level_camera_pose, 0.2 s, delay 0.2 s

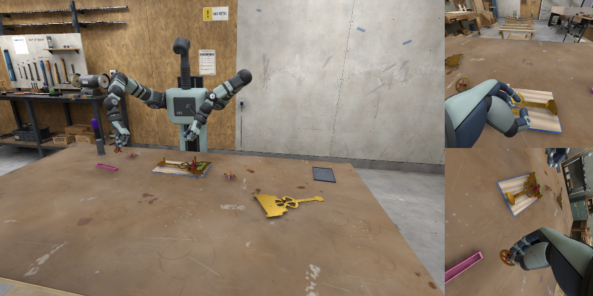R -508 388 1115, -36 91 -20, 92 31 -25, 0, tips 12 34 104, 19 45 105, 5 43 105, -9 36 47. L -201 383 1205, -72 70 -1, -24 -24 94, 8, tips 15 -25 91, 15 -54 92, 5 -37 62, -9 -34 55. Base. Camera 526, 0 34 94, 100 0 0
R373597529464591480592531475000t500500500i500500500m500500500r500500500 L450596551428570499476476594008t500500500i500500500m500500500r500500500 B500500500

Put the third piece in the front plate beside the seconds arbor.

R375591534487590458597503476000t500513495i499495498m500492495 L440586554436577495485494599008m499500500r500500499
